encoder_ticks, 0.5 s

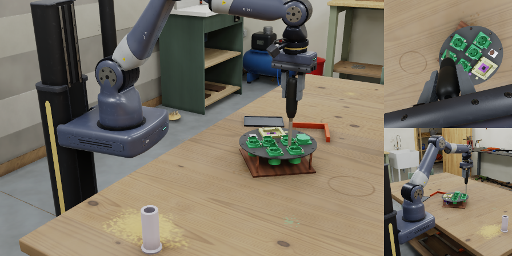R joints 1 44 53 1 82 -78, 625 -6 249, 0 1 -100, -98 22 0, 31. Torso joints 467. Base. Camera 859 -1240 652, -37 85 -38, 92 39 -2
2058,2551,2648,2057,2986,1157,31,467,0,0,2048

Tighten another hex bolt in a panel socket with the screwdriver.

2033,2625,2533,2049,3026,1207,0,467,0,0,2048
